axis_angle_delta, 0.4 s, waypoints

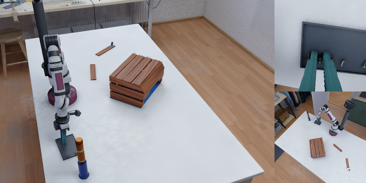R -54 -370 16, -10 -2 -99, 17 -98 0, 11. Camera -82 -1475 1144, 28 74 -61, 94 -35 2

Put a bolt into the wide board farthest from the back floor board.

position: 0.0 0.0 0.3; rotation: 0.70 0.70 0.11 0.1; gripper: 0.0
